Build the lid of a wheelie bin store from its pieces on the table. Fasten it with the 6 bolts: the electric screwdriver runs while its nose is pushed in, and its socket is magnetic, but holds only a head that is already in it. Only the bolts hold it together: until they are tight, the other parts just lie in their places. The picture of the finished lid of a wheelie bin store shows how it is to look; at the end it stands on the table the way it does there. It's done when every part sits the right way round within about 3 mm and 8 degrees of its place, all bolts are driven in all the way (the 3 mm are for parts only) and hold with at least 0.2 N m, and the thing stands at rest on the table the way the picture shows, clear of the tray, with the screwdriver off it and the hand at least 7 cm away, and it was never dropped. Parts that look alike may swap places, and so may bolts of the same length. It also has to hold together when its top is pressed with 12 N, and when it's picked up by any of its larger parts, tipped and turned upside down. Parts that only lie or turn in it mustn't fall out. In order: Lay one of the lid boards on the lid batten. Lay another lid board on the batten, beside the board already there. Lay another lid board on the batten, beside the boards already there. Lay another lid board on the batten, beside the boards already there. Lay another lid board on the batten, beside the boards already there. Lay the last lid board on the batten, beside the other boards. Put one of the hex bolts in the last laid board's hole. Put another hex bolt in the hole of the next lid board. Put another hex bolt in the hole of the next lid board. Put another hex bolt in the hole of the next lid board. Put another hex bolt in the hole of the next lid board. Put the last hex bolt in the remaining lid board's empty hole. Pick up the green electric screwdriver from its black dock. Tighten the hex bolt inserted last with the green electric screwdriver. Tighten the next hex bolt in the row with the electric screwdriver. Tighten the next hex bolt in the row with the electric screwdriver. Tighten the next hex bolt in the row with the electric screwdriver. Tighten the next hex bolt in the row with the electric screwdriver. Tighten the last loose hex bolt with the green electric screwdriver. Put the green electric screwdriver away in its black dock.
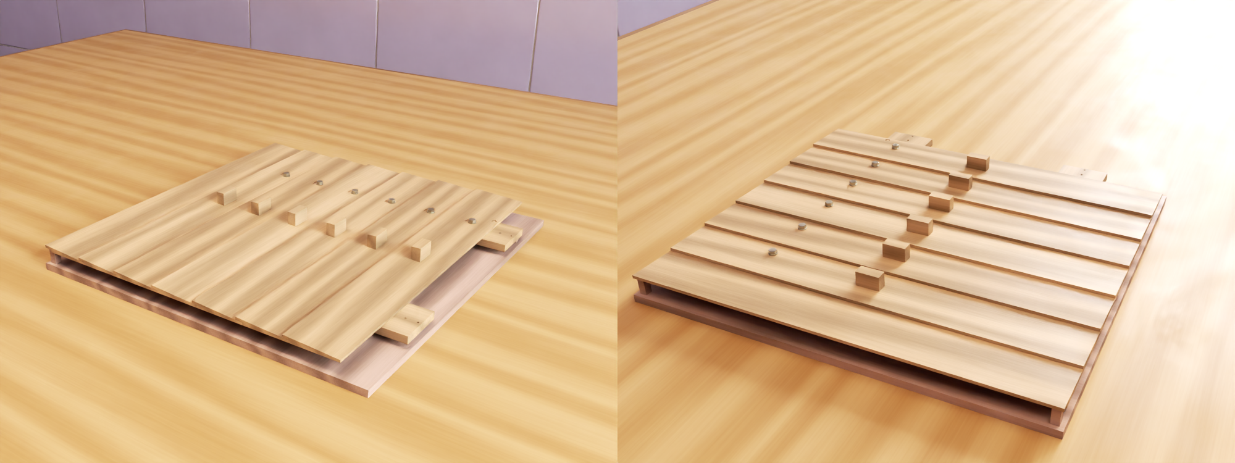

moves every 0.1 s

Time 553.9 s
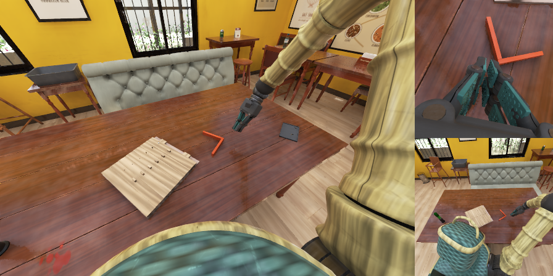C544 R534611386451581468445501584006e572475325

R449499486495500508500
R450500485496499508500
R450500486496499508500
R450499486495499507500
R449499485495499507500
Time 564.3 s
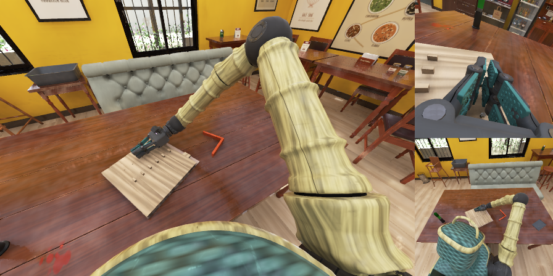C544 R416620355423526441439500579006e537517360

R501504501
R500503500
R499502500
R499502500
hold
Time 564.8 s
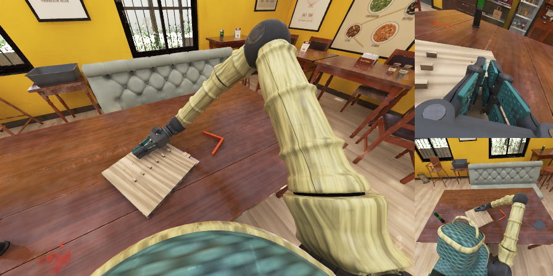C544 R416622355423526441439500579006e537518360

R500501499
R500501498
R500501499
hold
R500501501
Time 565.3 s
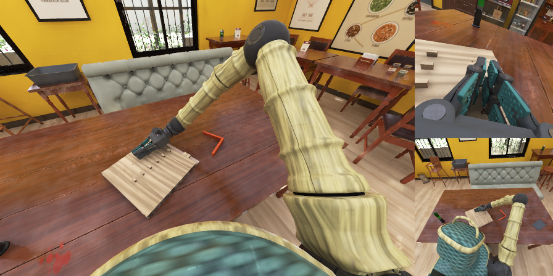C544 R416622355423526441439500579006e537518361

R500501500
R500502500
R500502500
R500502500
R500502499
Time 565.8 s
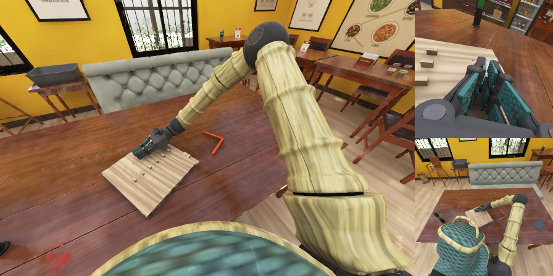C544 R416623355423526441439500579006e537519361

R500502499
hold
R500500500
hold
hold
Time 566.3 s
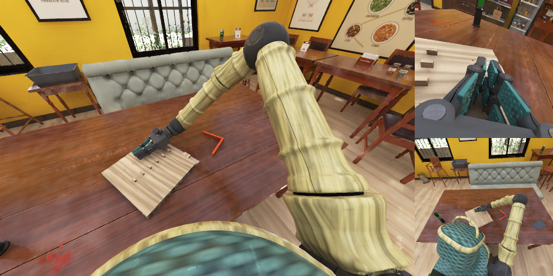C544 R416623355423526441439500579006e537519361

hold
hold
hold
hold
hold
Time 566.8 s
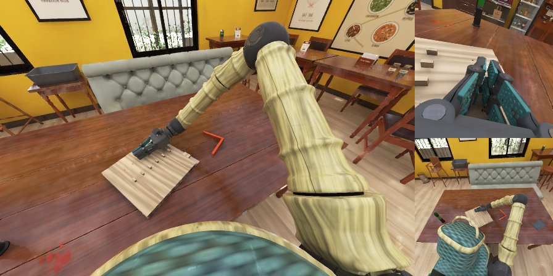C544 R416623355423526441439500579006e537519361

R500500500500500500509
hold
hold
hold
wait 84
R500498500
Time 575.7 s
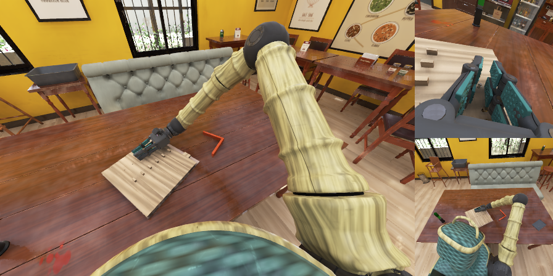C544 R416623355423526441439500579015e537519361

R501492501
R504484502
R511474505500499500500
R521472509501498499500
R534480513503496497500
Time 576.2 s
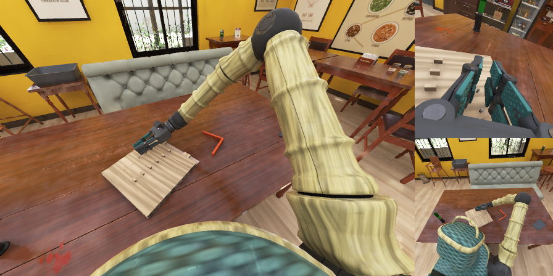C544 R420615357424526441439500579015e541511357

R543490514504494495500
R547497514505493494500
R548500513505492494500e508481488
R550501513505492494500
R550501513506492494505
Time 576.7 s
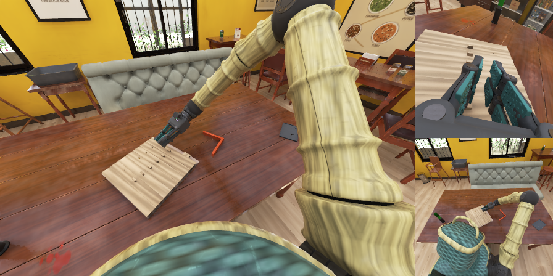C544 R446611365435539435430500571015e549501351

R551501512506492494500
R551501511506492494500
R549501511506492495500
R548501512506492495500
R549502513506492495500
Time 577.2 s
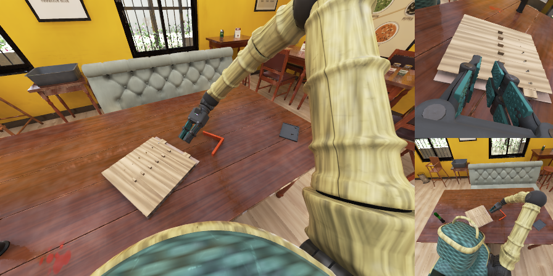C544 R473611370448552433421500561020e556494345

R550502513507492495500
R550502513507492495500
R550501513507492495500
R550501513507492495500
R550501513507492495500
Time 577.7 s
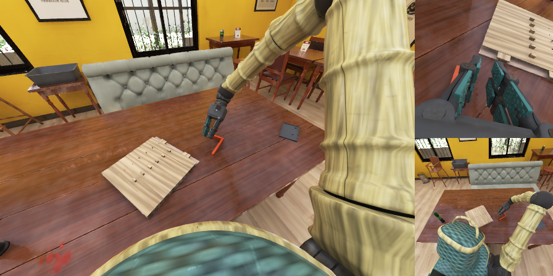C544 R500612377461564434414499550020e563489341

R551501511507492496500
R551502510507492496500
R551501511507492496500
R552501512507492496500
R552501513507492496500
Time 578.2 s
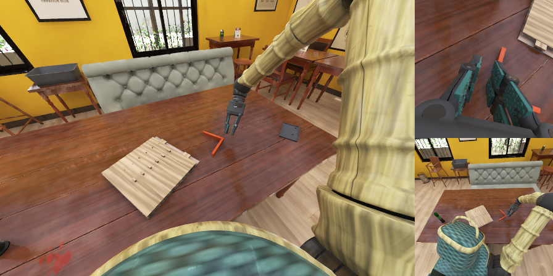C544 R528612383474575439408499538020e571486336

R552501514508492497500
R551500512508492497500
R551501510507492497500
R552502511508492497500
R552503512508493497500
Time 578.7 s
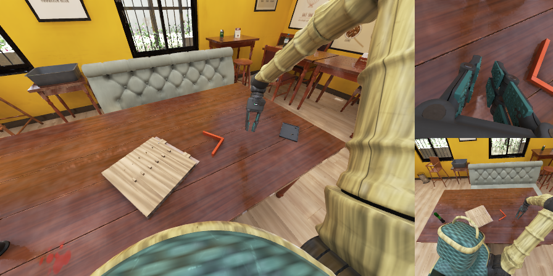C544 R556613389486583447403499525020e580484331

R553502512508493498500
R553502513508492498500
R553502514508492498500e522502493
R551503514508492498500
R551503512508492498500
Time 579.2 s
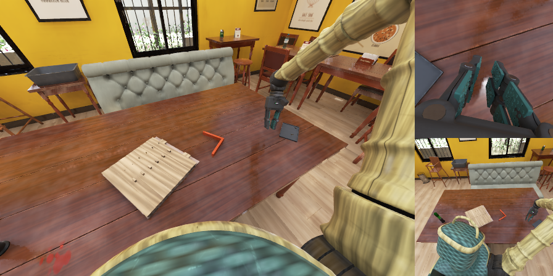C544 R584614395494591458401499512020e592485327

R552502512508493498500
R554501512508493499500e528505489
R554501512508492499500
R554502512509492499500
R553502513509493499500
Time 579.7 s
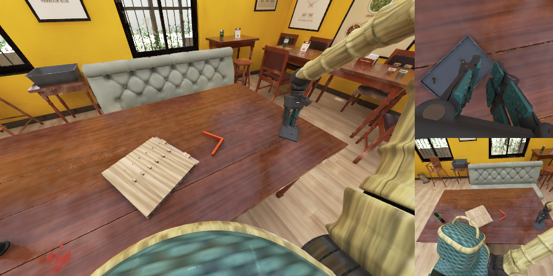C544 R612615401500596471400499499020e606488321

R552503513508493500500e530513490
R547509511507493500500
R535519508505495500500
R522524506504497499500
R509522503502498499500
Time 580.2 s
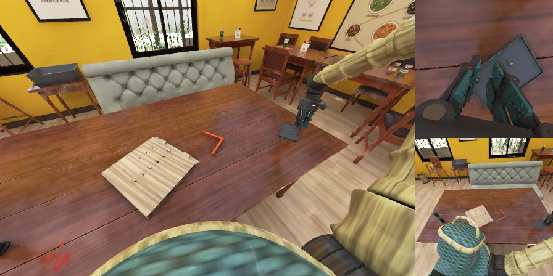C544 R633621406501598481401499490020e618496319

R502515501
R499507500
hold
hold
hold
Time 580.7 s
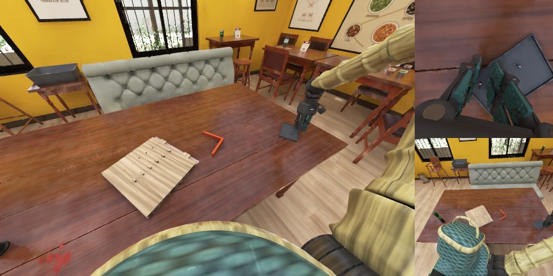C544 R634627406502598482401500488020e619498321

R500499500
hold
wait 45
R499499500500500500494
R499501500502497500500
R499504500504493501500
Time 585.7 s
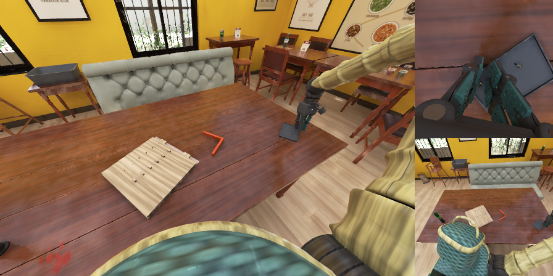C544 R634627407503599484401500485014e619498321

R499504500503493501500
R499504500
R499503500e503503500
hold
R500500500
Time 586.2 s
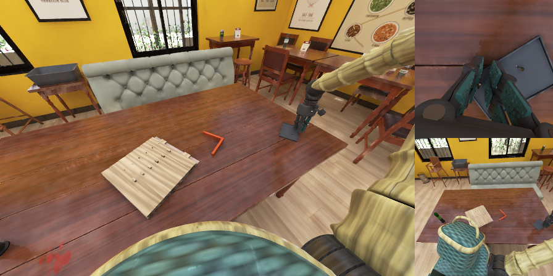C544 R634629407503599486402500480014e621499320

R500500500500500500496
R498500500500505500500
R496500499500512500500
R494499499500515499500
R493499499500516500500
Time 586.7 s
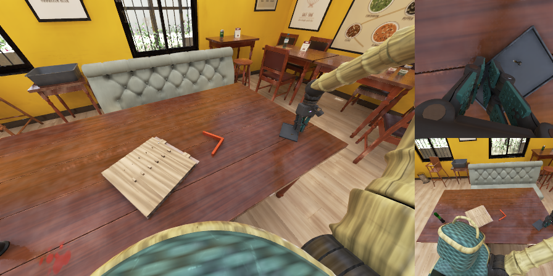C544 R633629407501599486400500494010e619498321

R494499499500516500500
R495499499500516500500
R495499500500512500500
hold
hold
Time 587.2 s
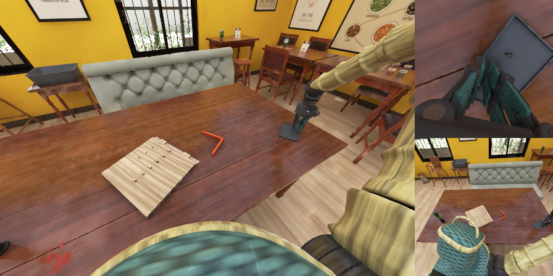C544 R631629407498599486402500517010e616496322

hold
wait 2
R500500500
R500501500
hold
R499501499
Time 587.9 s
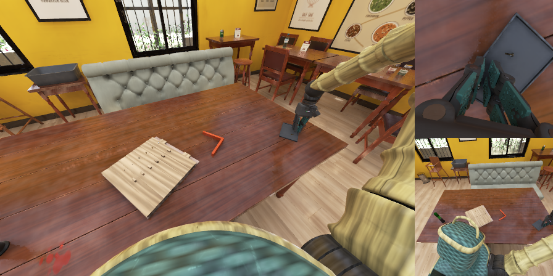C544 R631630407498599486401500517010e616497322

R499501499
R499502499
R499502500
R500499500
hold
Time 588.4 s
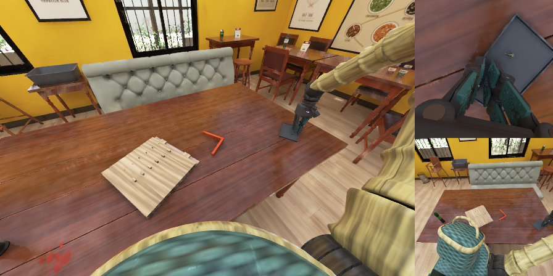C544 R631630407498599486401500517010e616497323

hold
hold
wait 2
R499500499500500500490
hold
R499500500
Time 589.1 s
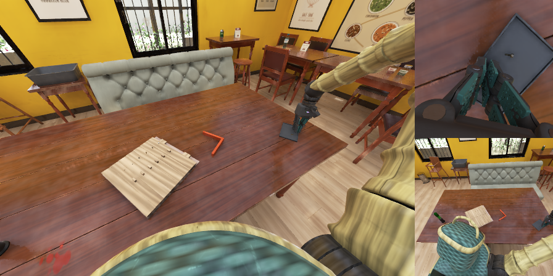C544 R631630407498599486401500517006e616497323

hold
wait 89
R500499500
R500493500
R499485499
R493472497499501500500
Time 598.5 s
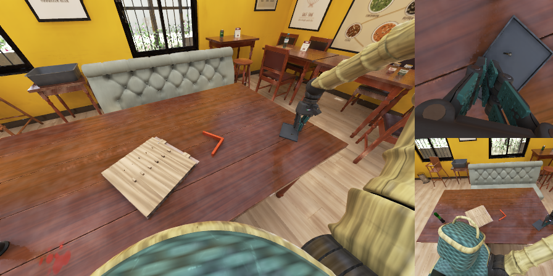C544 R630626406497599486402500517006e615495321

R485464495498501500500
R469469490495503500500
R455479486493504501500e478482498
R448490485492505502500
R447496485492505502500
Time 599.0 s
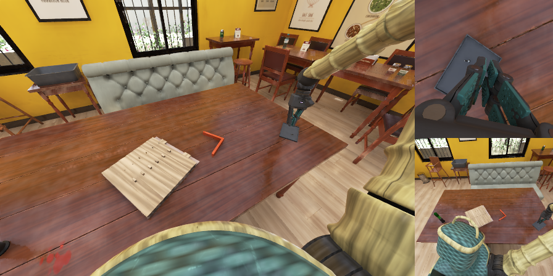C544 R610614401495597477403500524006e605485319

R446499484492505503500
R446499483492505503500
R446499483492505503500e481496506
R447499484491505503500
R447499486492505503500
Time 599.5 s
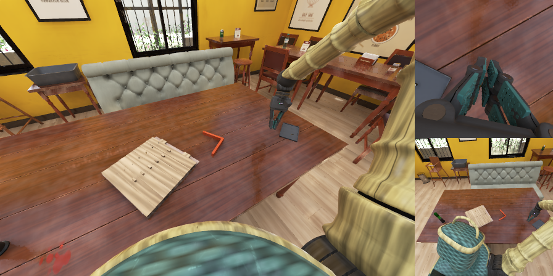C544 R582613393488592464405500532006e593481322

R445498487492506503500
R445498486492506503500e483500508
R446498486492505504500
R448498486492505504500
R448498486493506504500
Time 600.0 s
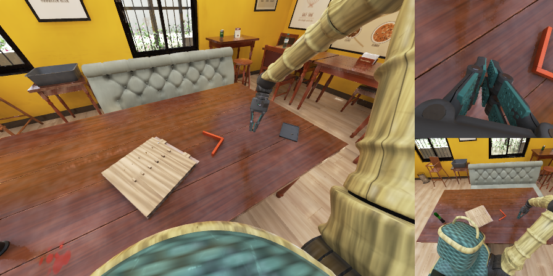C544 R556612387480586454408501540006e582480326

R446499486493506504500
R446500486492505505500
R447500486492505505500
R447499486493506504500
R446497486493506504500
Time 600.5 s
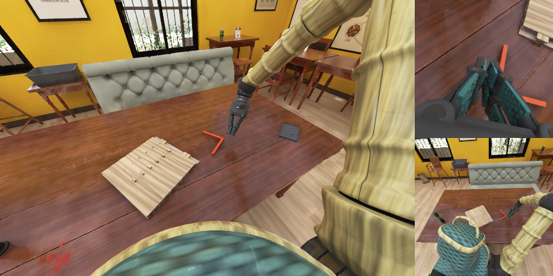C544 R525611379469577445413501550006e572481331

R446497485493506505500e491506509
R446499485493506505500
R448500486493506506500
R448499486493506506500
R447499484493506505500
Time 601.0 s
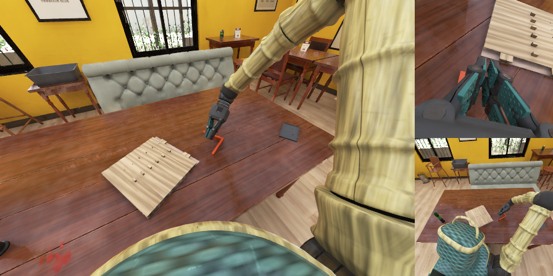C544 R496611372457567439418501558006e565484336

R447499484494505505500
R447498484494506506500
R449499484493506506500
R449499484493506506500
R450500484494506506500
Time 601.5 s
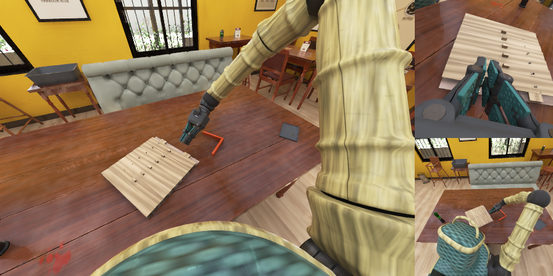C544 R468610363446555436424500565006e558489341

R450500483494506506500
R450501483494506506500
R449502484494506506500
R448501484494506506500
R447500484495506506500
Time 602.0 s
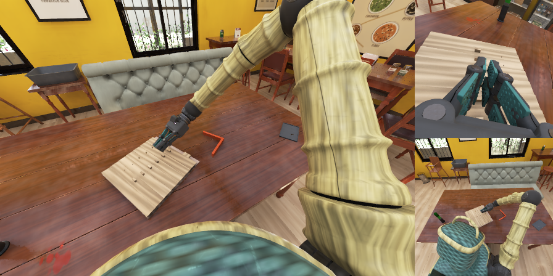C544 R444611355436543436430501571006e550498349

R448500484495506507500
R448500485494506507500
R449500486494506506500e483524514
R452502486495506506500
R463511489497505505500
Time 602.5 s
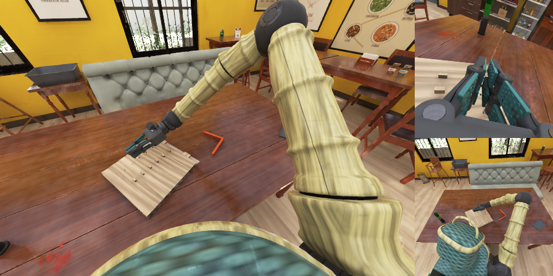C544 R414611347426529440437500578006e541509356

R476520494498504504500
R489522499
R496517500
R499510500
hold
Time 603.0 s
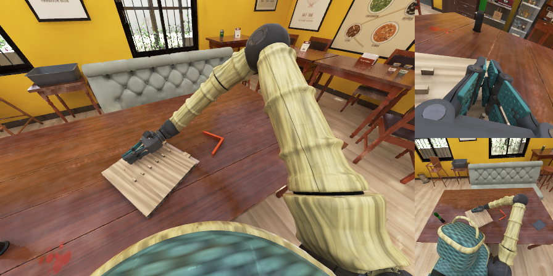C544 R410620346423526441439500579006e538520361

hold
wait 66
R501500500
R502501501
R502502501
R501503500
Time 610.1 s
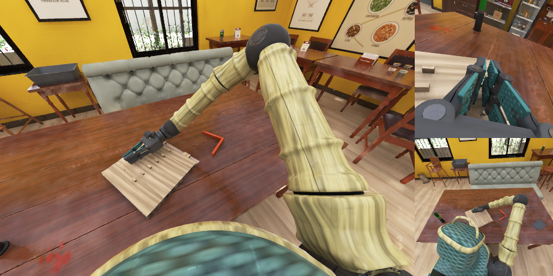C544 R410620347423526441439500579006e538520362

R500503500
R500503500
R500502500
R499502500
hold
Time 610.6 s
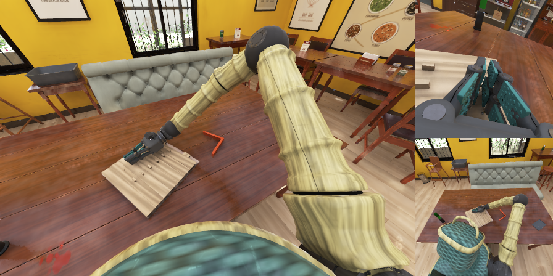C544 R411621347423526441439500579006e538521362

R500501499
hold
R501500500
hold
R500501500
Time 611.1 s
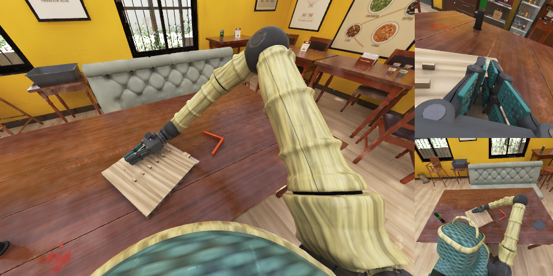C544 R411622347423526441439500579006e538522362

hold
R499502499
R500502499
R500502500
R500502500
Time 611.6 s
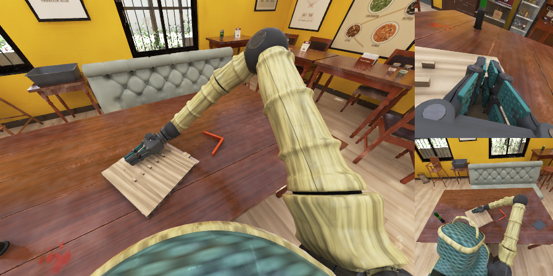C544 R411623347423526441439500579006e538522363

hold
R500502499
hold
R500500500
hold
hold
